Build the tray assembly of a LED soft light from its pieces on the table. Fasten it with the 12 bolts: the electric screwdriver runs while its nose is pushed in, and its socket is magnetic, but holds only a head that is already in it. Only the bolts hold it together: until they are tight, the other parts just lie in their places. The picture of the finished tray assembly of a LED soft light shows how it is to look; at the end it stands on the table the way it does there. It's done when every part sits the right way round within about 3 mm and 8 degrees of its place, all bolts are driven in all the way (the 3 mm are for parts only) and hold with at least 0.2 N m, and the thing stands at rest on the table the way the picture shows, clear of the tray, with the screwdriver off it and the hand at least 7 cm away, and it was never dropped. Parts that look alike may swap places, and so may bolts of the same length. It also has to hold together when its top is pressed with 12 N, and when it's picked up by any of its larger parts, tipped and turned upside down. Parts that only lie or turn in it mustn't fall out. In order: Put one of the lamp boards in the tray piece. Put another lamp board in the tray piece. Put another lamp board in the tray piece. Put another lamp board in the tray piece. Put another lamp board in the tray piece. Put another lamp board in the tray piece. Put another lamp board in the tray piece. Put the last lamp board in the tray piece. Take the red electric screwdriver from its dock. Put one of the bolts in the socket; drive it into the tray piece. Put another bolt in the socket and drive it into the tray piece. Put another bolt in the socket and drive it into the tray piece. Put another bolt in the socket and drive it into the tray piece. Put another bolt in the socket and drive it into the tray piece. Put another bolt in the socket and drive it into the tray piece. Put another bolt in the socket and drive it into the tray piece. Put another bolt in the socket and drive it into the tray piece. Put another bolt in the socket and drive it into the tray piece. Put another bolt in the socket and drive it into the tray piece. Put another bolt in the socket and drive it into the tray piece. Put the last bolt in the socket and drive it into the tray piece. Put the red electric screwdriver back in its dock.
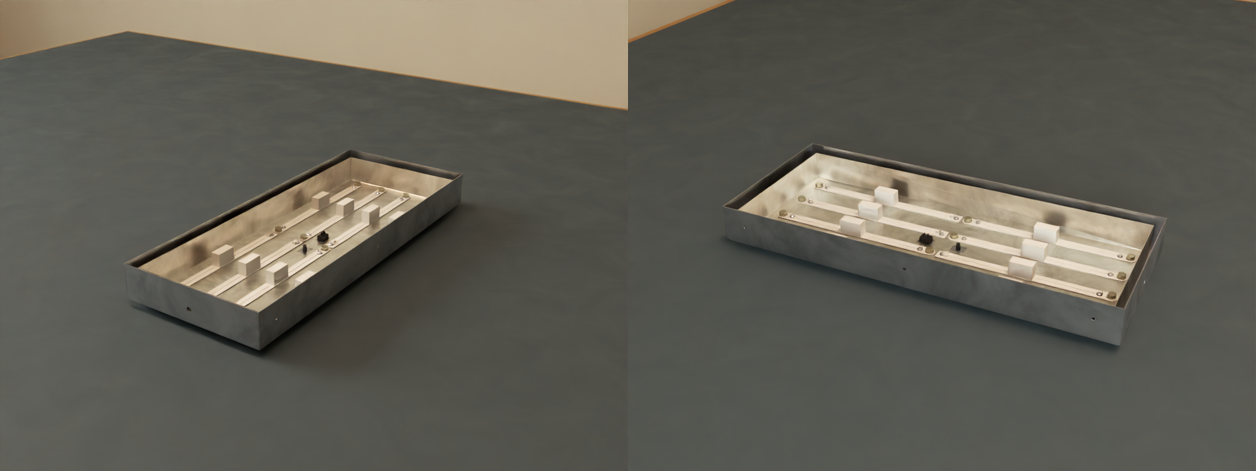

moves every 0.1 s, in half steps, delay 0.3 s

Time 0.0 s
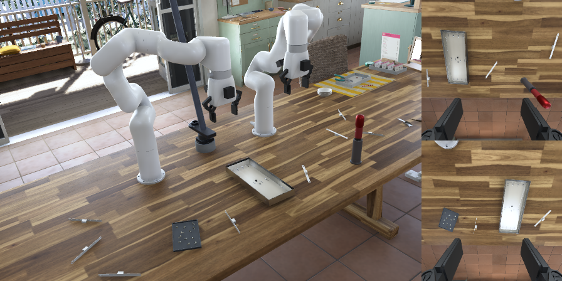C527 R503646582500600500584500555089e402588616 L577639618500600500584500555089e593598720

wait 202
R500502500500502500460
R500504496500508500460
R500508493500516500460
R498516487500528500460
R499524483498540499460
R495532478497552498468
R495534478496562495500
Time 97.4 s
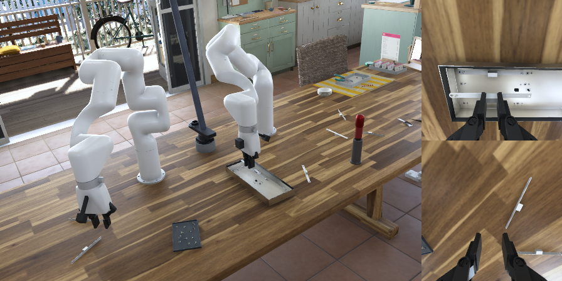C527 R387707514503600499404503528034e414590599 L526713606500600497551498414017e506606701

R488520497501508503500
R497516498
R500508500
hold
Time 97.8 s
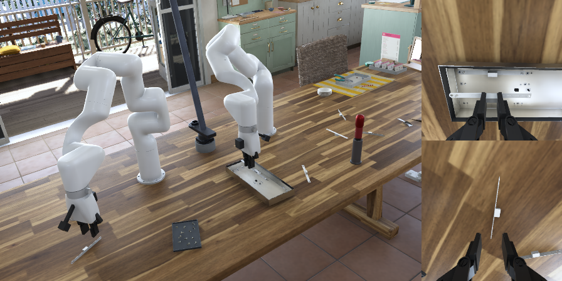C527 R379712514500600501409500542034e413591594 L526713606500600497551498414017e506606701

hold
hold
hold
hold
hold
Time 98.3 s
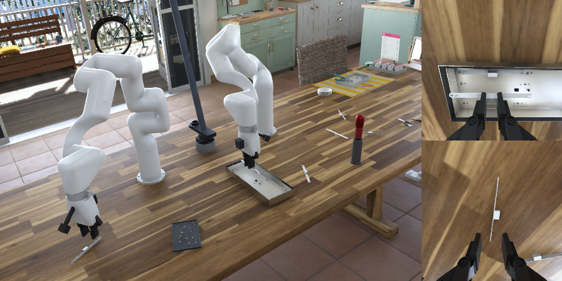C527 R379714514500600501409499542034e413592592 L526713606500600497551498414017e506606701

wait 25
L500504500
L500510500
L501518498
L501528498
L500530500497500501500
L502528501
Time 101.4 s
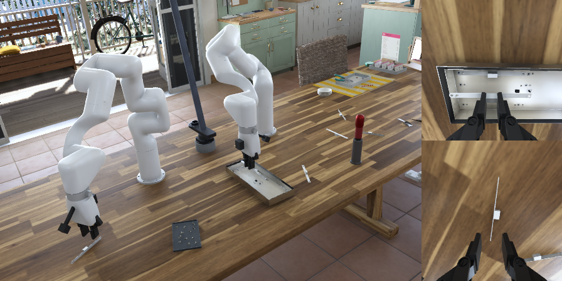C527 R379714514500600501409499542034e413592592 L526714606500600497552498414017e505607701

L500522500e491512492
L500514500
L498508499
L503506499
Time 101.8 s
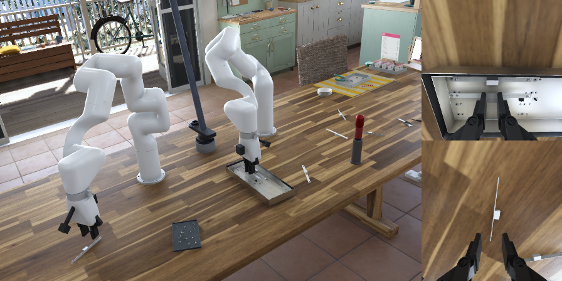C527 R379714514500600501409499542034e413592592 L527721606500600497552497415017e504609697

L500504500
hold
hold
hold
hold
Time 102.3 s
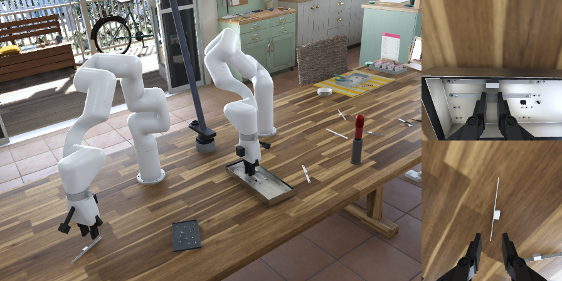C527 R379714514500600501409500542034e413592592 L527722606500600497551497414017e503609697

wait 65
R500500500500500500479 L500502500500500500514
R502506504500504500500 L500502500500500500507
R505512508500508500500
R506524513500512500500 L502502501
R507530516498514499500
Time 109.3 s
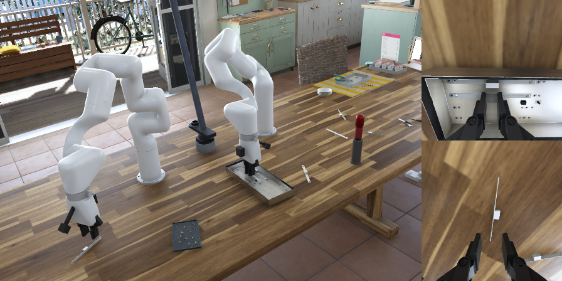C527 R379714514500600500409500542034e413592592 L527722606500600497551498414017e503610697

R507536516500512500500
R503530507
R502524504500502500500 L500492500
R499516502 L500480500
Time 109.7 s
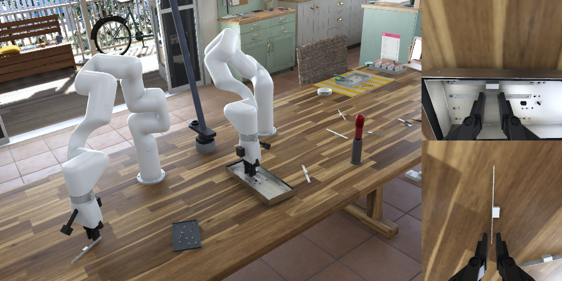C527 R381720517500600500414500551013e413593590 L527722606500600497551497414024e503610696

R500508500 L499464497
L498452499
R498500499 L498458499
L500472500
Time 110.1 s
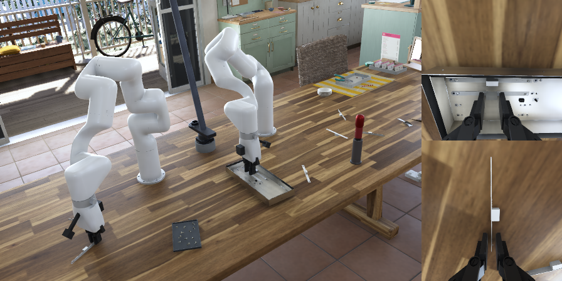C527 R381724517500600500414500551013e413594587 L527718606500600497551497414024e504608699

L500486500
hold
L499500502
R500500500500500500487
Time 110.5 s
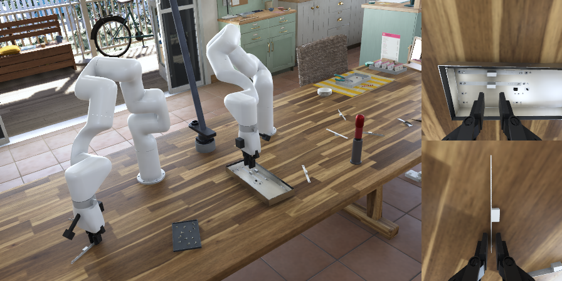C527 R381724517500600500414500551013e413594587 L527711606500600496552497414024e506606702

hold
hold
hold
hold
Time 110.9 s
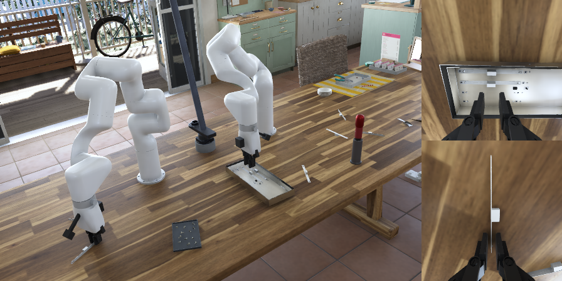C527 R381724517500600500414500551010e413594587 L527711606500600497551497414024e506606702

hold
hold
hold
hold
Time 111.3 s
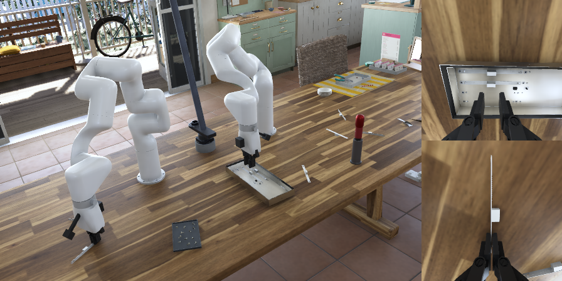C527 R381724517500600500414500551002e413594587 L527711606500600497551497414024e506606702

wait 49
L500500500500500500503
R500494500 L502496497501502503500
R500488500 L506490494502504508500
R504474498500498500500 L518480485507506516500
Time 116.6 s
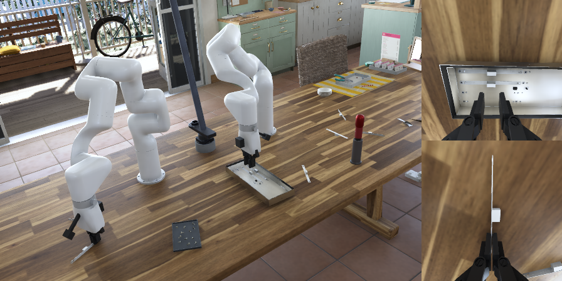C527 R381724517500600500414500551001e413594587 L527711606500600497551497414024e506606702

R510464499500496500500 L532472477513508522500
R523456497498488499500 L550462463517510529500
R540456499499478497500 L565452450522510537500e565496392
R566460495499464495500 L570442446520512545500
